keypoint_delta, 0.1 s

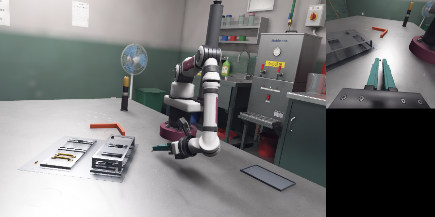R 15 350 876, -62 38 69, 74 0 67, 10. Camera 376, 2 22 98, 100 -10 0

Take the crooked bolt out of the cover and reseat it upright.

R499501501
